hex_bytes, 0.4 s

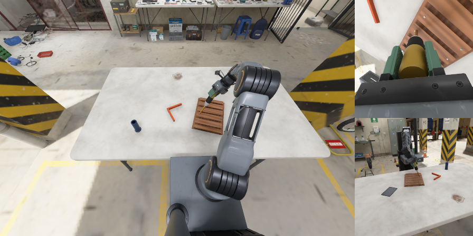R 238 574 573, -46 89 4, 80 40 45, 37. Base. Camera 773, 0 83 55, 100 0 0

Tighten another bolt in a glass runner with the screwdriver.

7BD7FD7B881D7F4801B45800800800
